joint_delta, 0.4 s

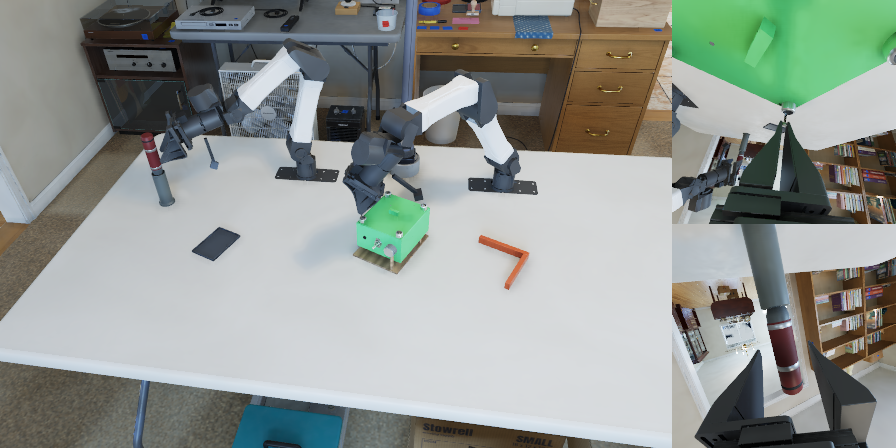R joints -64 -16 141 -20 90 0, 236 -667 163, 42 -87 -25, 90 43 0, 60. L joints 43 34 60 59 66 -39, 391 -73 136, 2 -59 -81, 100 2 1, 6. Camera 1448 96 979, -75 -17 -64, -18 98 -5

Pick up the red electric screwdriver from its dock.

R501508500495500500500 L500500499502501500497
